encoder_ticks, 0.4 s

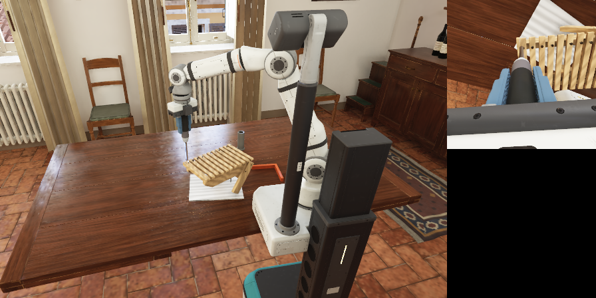R joints -62 19 88 0 73 34, 306 471 332, 0 0 -100, 48 -88 0, 31. Torso joints 455. Base. Camera -795 508 874, 85 -15 -50, -18 -98 0
1338,2267,3051,2048,2875,2430,31,455,0,0,2048

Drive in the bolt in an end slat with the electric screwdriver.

1338,2259,3060,2047,2874,2429,0,455,0,0,2048
